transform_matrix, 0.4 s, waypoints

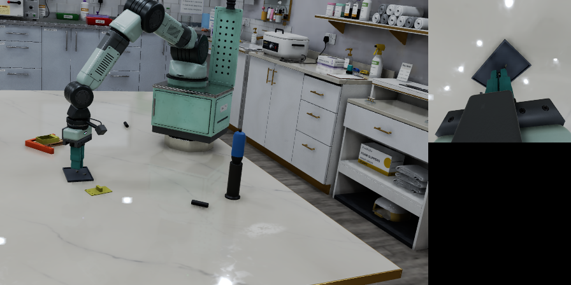R 522 -156 35, 1 0 -100, -99 -12 0, 6. Camera 1778 732 598, -90 -32 -29, -36 93 10
matrix: 0.121 -0.993 0.005 0.522 -0.993 -0.121 -0.002 -0.156 0.002 -0.005 -1.000 0.035; gripper: 0.006

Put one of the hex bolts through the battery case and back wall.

matrix: 0.356 -0.935 -0.003 0.426 -0.935 -0.356 -0.002 -0.164 0.001 0.003 -1.000 0.057; gripper: 0.007
